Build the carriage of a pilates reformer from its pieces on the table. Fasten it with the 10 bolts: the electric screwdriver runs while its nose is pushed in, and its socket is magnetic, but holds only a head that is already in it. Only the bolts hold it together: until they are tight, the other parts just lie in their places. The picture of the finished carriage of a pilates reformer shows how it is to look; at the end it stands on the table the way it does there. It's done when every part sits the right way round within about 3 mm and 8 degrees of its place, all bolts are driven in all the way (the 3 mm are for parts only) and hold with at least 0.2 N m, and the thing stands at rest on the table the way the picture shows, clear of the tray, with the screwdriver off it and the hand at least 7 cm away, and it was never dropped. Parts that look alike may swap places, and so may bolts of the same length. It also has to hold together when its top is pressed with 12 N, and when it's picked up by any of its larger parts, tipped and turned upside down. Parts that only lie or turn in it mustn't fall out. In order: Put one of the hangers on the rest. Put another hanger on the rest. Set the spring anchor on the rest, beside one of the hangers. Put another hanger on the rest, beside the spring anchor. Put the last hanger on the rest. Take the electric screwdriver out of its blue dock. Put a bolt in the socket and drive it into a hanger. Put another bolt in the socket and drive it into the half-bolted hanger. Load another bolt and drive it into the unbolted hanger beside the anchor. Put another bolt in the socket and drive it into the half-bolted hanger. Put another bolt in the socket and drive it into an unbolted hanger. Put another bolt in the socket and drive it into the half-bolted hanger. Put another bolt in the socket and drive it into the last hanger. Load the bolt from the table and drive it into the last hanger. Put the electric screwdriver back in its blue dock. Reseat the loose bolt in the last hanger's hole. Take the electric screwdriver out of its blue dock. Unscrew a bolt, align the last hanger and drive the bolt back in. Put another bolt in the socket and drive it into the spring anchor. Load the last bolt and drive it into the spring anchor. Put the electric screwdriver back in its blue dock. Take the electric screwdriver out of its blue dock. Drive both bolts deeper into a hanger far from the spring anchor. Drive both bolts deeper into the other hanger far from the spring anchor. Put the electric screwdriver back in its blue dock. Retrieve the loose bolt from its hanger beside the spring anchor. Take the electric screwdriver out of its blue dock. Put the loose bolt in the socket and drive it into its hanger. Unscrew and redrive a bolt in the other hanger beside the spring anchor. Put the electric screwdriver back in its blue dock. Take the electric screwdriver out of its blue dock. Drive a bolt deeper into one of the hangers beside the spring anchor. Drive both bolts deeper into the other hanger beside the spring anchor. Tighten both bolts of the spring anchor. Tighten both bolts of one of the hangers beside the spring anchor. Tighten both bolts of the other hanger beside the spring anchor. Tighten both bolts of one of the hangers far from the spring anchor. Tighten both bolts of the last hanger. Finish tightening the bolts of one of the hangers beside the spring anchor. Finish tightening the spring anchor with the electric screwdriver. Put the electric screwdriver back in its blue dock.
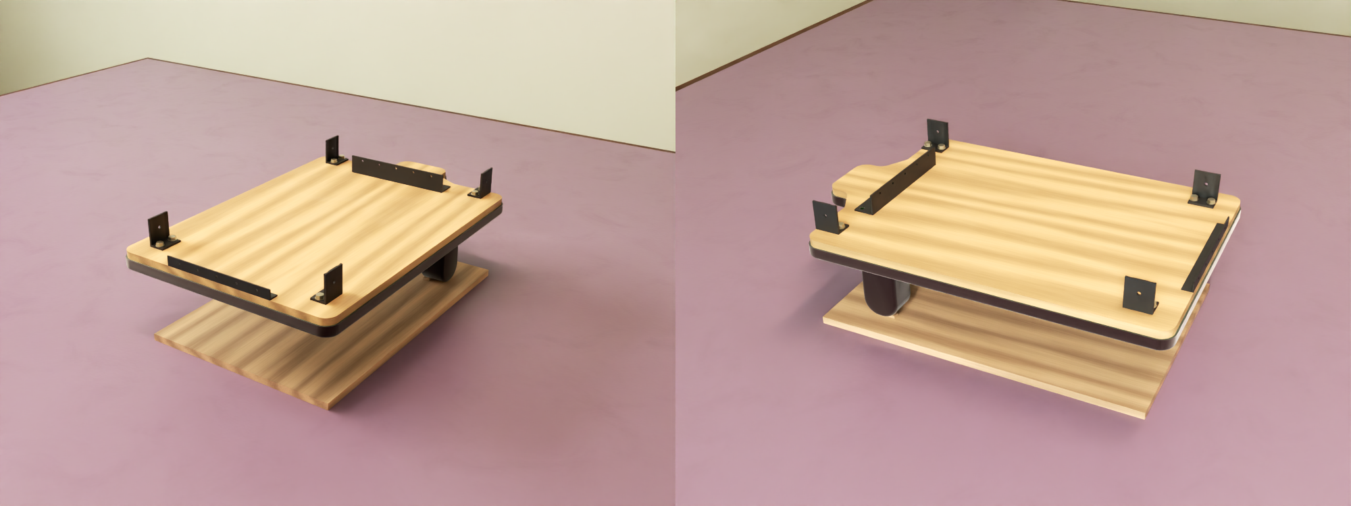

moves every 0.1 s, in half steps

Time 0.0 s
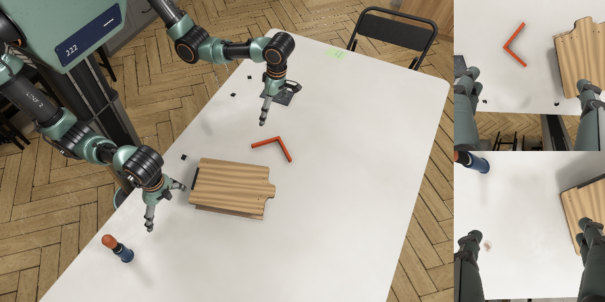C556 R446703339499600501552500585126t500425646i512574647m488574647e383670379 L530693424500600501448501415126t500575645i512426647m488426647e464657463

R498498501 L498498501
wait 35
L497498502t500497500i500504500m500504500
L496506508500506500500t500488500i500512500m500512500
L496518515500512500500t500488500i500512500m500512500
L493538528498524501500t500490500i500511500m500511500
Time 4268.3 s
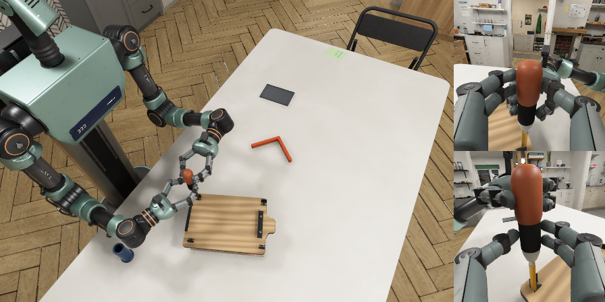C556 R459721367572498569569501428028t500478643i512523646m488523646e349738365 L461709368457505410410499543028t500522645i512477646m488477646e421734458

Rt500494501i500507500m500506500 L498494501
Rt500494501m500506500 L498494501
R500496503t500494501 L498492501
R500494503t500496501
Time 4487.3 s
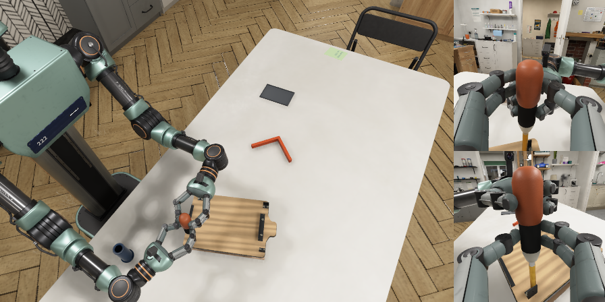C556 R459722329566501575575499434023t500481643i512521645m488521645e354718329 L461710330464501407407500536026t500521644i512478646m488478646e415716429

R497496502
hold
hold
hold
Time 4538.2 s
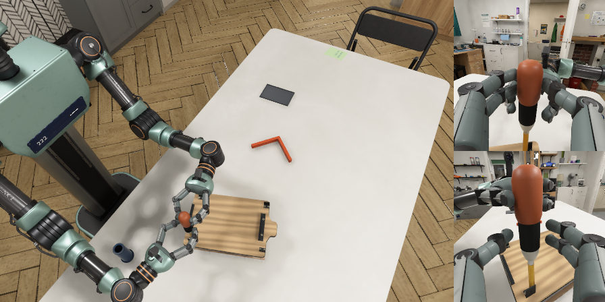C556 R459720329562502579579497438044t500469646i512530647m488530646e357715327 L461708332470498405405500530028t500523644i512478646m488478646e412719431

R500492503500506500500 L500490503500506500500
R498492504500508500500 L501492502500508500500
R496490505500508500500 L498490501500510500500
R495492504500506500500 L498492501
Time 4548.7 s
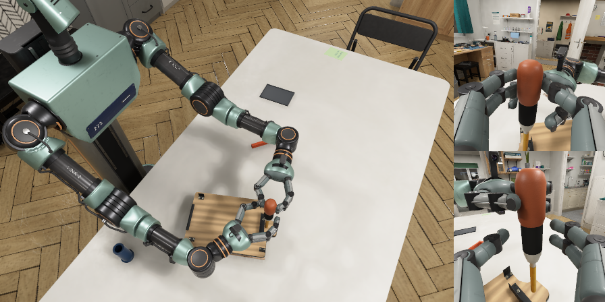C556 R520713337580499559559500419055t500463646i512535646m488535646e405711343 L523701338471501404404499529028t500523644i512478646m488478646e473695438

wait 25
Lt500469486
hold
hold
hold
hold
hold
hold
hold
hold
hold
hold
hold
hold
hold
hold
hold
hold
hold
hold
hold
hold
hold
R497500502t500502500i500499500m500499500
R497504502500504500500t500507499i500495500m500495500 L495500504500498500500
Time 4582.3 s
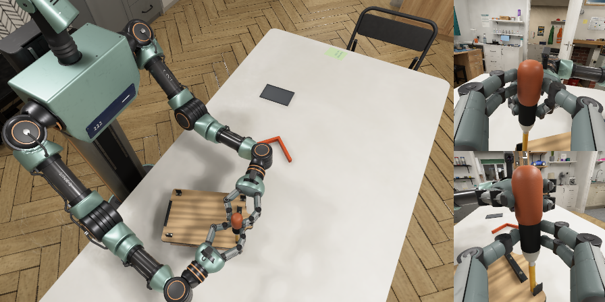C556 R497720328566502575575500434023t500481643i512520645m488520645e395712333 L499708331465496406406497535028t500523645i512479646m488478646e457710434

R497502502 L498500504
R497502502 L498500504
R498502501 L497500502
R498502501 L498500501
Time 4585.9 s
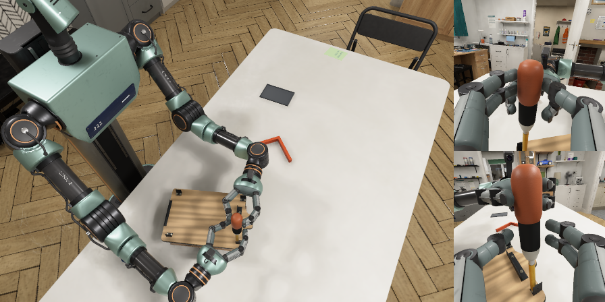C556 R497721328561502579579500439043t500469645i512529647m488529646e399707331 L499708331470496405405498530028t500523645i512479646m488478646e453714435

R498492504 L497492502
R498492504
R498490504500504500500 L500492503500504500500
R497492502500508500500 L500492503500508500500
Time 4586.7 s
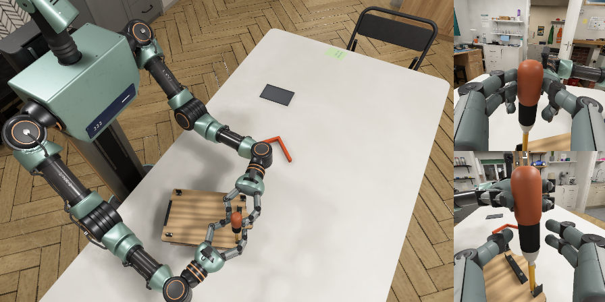C556 R496719328566502575575500434043t500469645i512529647m488529646e395712333 L499707331465497407407498535028t500523645i512479646m488478646e456711435

hold
R500496503
hold
hold
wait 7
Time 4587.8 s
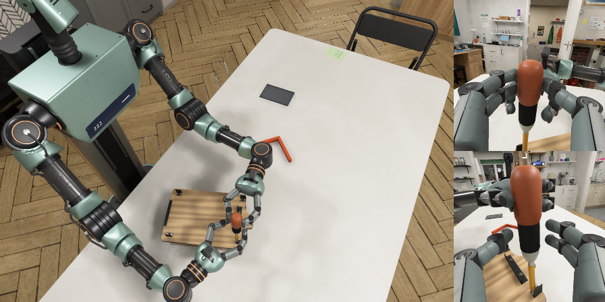C556 R497719328566502575575500434043t500469645i512529647m488529646e395712333 L499707331465497407407498535028t500523645i512479646m488478646e456710434

hold
hold
Lt500468484
hold
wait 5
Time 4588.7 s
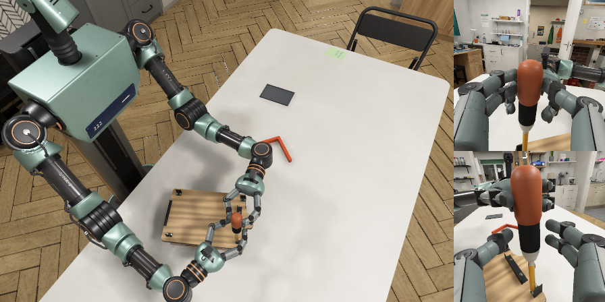C556 R497719328566502575575500434043t500469645i512529647m488529646e395712333 L499707331465497407407498535028t500523645i512479646m488478646e456710434

R497496502497500500500
R501496502 L502496503
R507498502497500500500 L507496502
R512498503t500505500i500495500m500495500 L512496503
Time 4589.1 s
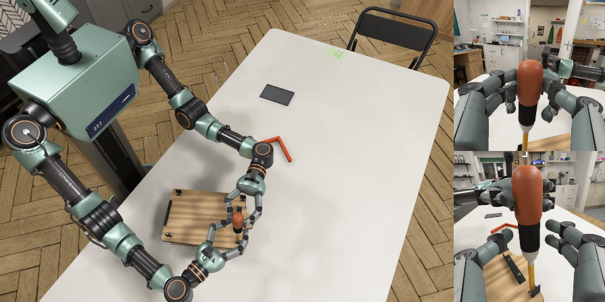C556 R498719328566503575575499434043t500469645i512529647m488529646e396711333 L500707330465497407407498535028t500523645i512479646m488478646e457710434

R512500503 L514498502
R510498503t500505500i500495500m500495500 L511498504
Rt500505500i500495500m500495500
Rt500505500i500495500m500495500 L498498504
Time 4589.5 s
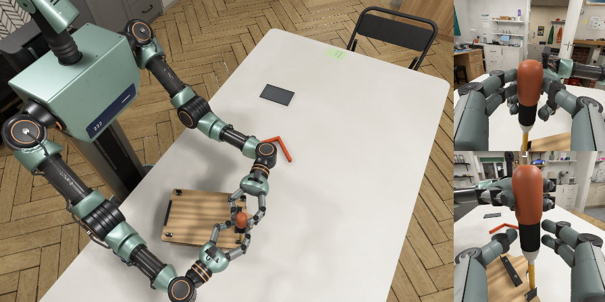C556 R500719328566503575575499434030t500476645i512523647m488523646e398709333 L502707331465497407407498535028t500523645i512479646m488478646e460708434

Rt500505500i500495500m500495500
Rt500505500i500495500m500495500
Rt500505499i500495499m500496499
Rt500518493i500485495m500486495
Rt500529485i500476490m500477490
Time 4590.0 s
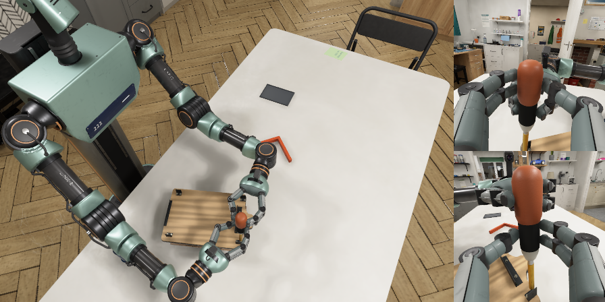C556 R500719328566503575575499434025t500479645i512521647m488520647e398710333 L502707331465497407407498535028t500523645i512478646m488478646e460708434

Rt500532482i500473488m500474488
Rt500533482i500472487m500473488
Rt500532483i500473488
hold
hold
hold
hold
hold
hold
hold
hold
hold
hold
Ri500472488
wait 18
Rt500531483
hold
hold
hold
hold
hold
hold
hold
Ri500472487
hold
hold
hold
hold
hold
hold
hold
hold
R498498501 L498496501
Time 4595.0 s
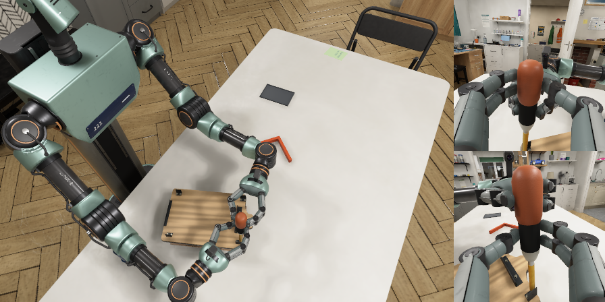C556 R500719328566503575575499434022t500481645i512520646m488520646e398710333 L502707331465497406406498535028t500523645i512479646m488478646e460708434

R499498498 L499498498
R499498498
R498498501 L498498501
R497500502
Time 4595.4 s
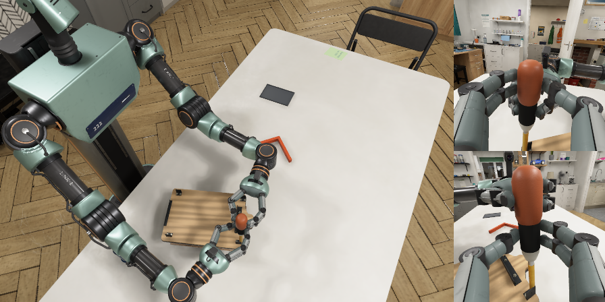C556 R500719327566503575575499434022t500481645i512520646m488520646e399709332 L502708330465497406406498535028t500523645i512479646m488478646e460707434

L498498504
R497502502 L498500504
R497502502 L497500502
R497502502 L497500502
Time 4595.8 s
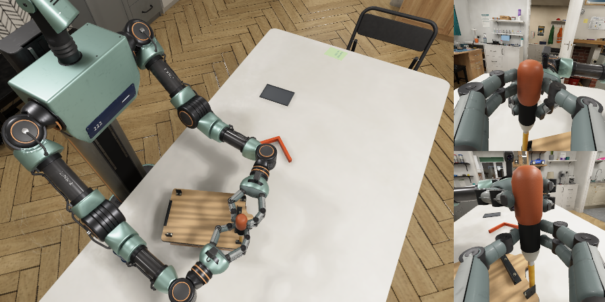C556 R500720327566503575575499434022t500481645i512520646m488520646e399709332 L502708330465497406406498535028t500523645i512479646m488478646e460707434

R497502502 L497500502
R497502502t500531484
R498502501 L498498504
R500502503 L498500504
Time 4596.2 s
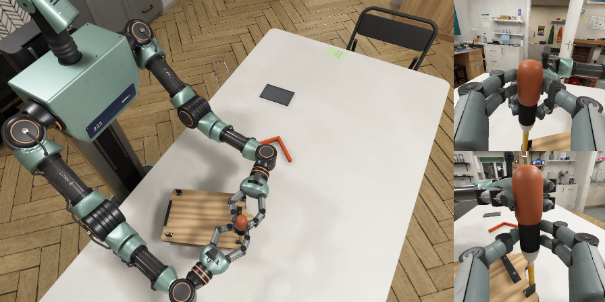C556 R500721327566503575575499434022t500480645i512520646m488520646e399708332 L502709330465497406406498535028t500523645i512478646m488478646e460707434

R498506504 L496504505
R497508502 L496508505
R497512502 L498510504
hold
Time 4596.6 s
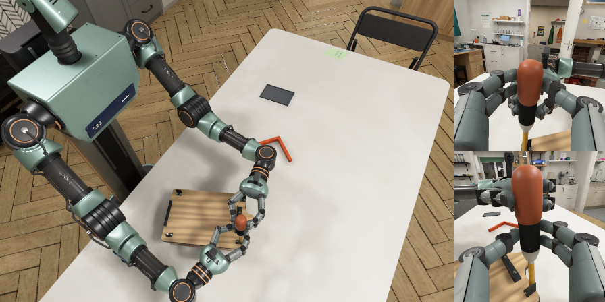C556 R500722327566503575575498434022t500480645i512520646m488520646e399708332 L502710330465496407407498535028t500523645i512478646m488478646e460707434

R498504501 L500502503
R498498501 L500496503
R498494501 L500494503
R498494501 L500492503
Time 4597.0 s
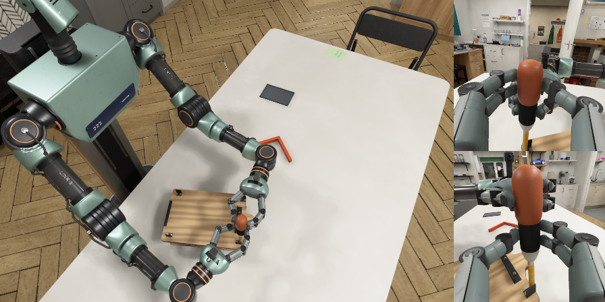C556 R500722327566503575575499434022t500480645i512520646m488520646e399708332 L502710330465496406406498535028t500523645i512478646m488478646e460707434

hold
hold
hold
hold
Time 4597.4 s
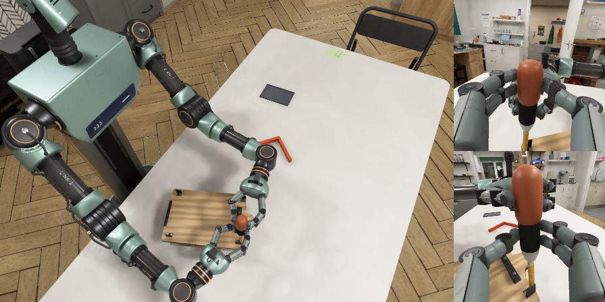C556 R500722327566503575575499434022t500480645i512520646m488520646e399708332 L502710330465497406406497535028t500523645i512478646m488478646e460707434

R497496502 L497494502
hold
hold
hold
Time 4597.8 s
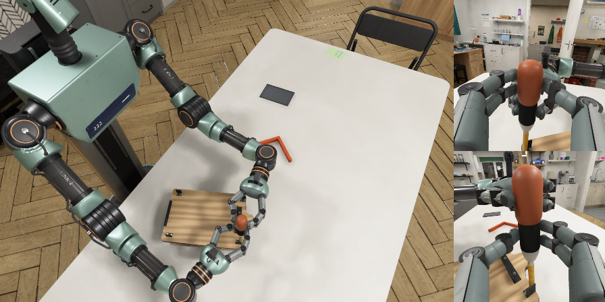C556 R500722327566503575575499434022t500480645i512520646m488520646e399708332 L502710330465497406406498535028t500523645i512478646m488478646e460707434

hold
hold
R498498501498498501500t500520491i500483493m500483494 L498494504500498500500
R498496501498492501500t500504499i500497499m500497499 L496494505499492498500
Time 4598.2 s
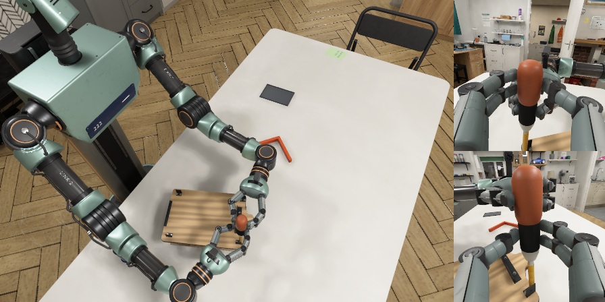C556 R500722327565504576576499435023t500480645i512520646m488520646e399708332 L502710330466497406406497534028t500523645i512478646m488478646e460707434

R498494501500488500500t500499500i500501500m500501500 L495492504499488498500
Rt500498500i500503500m500503500 L495492504i500527488
Rt500498500i500504500m500504500
R495494504t500495500i500506500m500506500
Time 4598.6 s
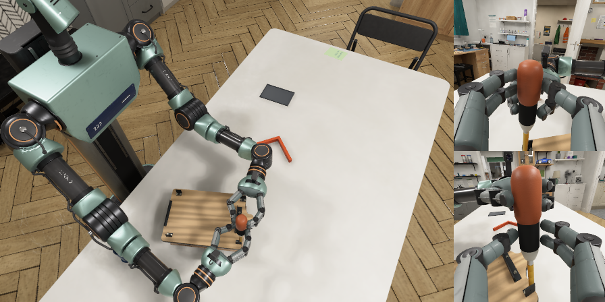C556 R500721327562504579579499438030t500476645i512523646m488523646e403702330 L502709330470497405405498530028t500523644i512478646m488478646e456711435

Rt500492500i500507500m500507500 L498492504
R495492504m500506500 L498492504
R498492504t500496500
R498492504 L495492504
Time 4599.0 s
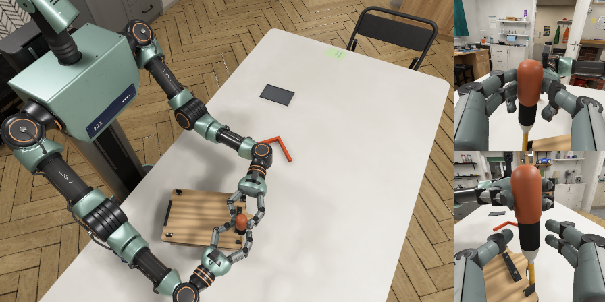C556 R500721326562504579579499438043t500469645i512529647m488529646e403702330 L502709330470497405405498530028t500523644i512478646m488478646e456711435

R499492506i500501500 L495494504
R496492505 L497492502
R496492505 L500494503
R495492504499504498500 L500492503498504501500
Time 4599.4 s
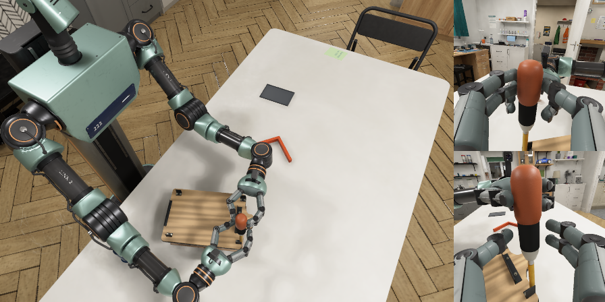C556 R500720327562504578579499438044t500469645i512530647m488530646e403703330 L502708330470497405405498530028t500523644i512478646m488478646e456711435

R497490502499508498500 L501492504498508501500
R495492504500508500500 L500488503500510500500
R496492505500506500500 L500490503
R496494505500504500500 L500492503500504500500
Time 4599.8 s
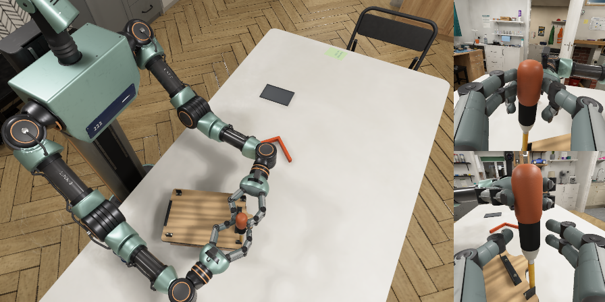C556 R500719327566504575575499434044t500469645i512530647m488530646e399708332 L502707330465496406406498535028t500523644i512478646m488478646e460707434

hold
hold
hold
L497496502
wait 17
R495498504 L495496504
